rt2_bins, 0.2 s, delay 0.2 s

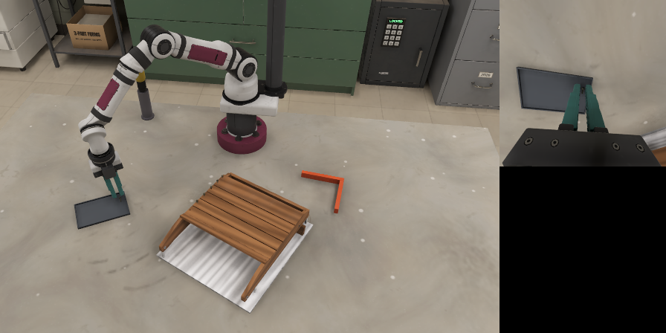R 328 -326 28, -3 5 -100, -55 83 6, 10. Camera 1177 185 997, -72 -10 -69, -13 99 0

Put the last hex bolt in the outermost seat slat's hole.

0 128 128 128 128 130 127 222
